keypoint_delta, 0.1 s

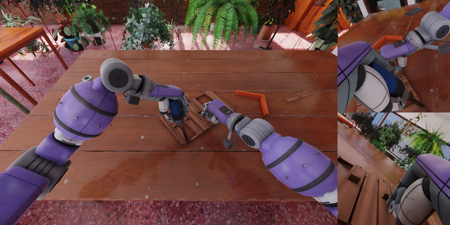R 153 452 369, -27 84 47, -42 -54 73, 0, tips 21 44 81, 18 47 124, 6 44 75, -10 40 66. L 30 343 270, 30 93 -20, -85 16 -51, 27, tips 15 -27 124, 20 -70 125, 5 -68 124, -12 -65 121. Base. Head 0 50. Camera 478, 0 77 64, 100 0 0

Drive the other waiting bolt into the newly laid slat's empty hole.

R500500500t500500500i500501501m500500500r500500500 L482508511529490498503492483t502471489i500518495m500508497 B500500500
